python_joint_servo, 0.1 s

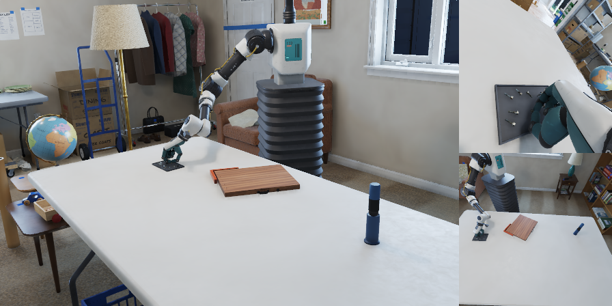R joints -19 45 78 6 -68 108, 223 -646 9, -1 -4 -100, -14 -99 4, 0, tips 18 41 105, 19 54 107, 7 44 67, -10 42 60, -21 41 54. Torso joints 420. Base. Camera 2347 -584 692, -95 10 -29, 12 99 -4
arm.servo_j([-0.336, 0.787, 1.360, 0.098, -1.187, 1.877])
arm.gripper.move(0.000)
arm.move_thumb(0.018, 0.041, 0.105)
arm.move_index(0.019, 0.054, 0.107)
arm.move_middle(0.007, 0.044, 0.067)
arm.move_ring(-0.010, 0.042, 0.060)
arm.move_little(-0.021, 0.041, 0.054)
torso.move(0.420)
base.move(0.000, 0.000, 0.000)

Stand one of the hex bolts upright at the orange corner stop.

arm.servo_j([-0.369, 0.826, 1.425, 0.135, -1.227, 1.899])
arm.move_thumb(0.018, 0.043, 0.104)
arm.move_index(0.020, 0.050, 0.105)
arm.move_middle(0.007, 0.044, 0.066)
arm.move_ring(-0.010, 0.043, 0.058)
arm.move_little(-0.021, 0.041, 0.053)
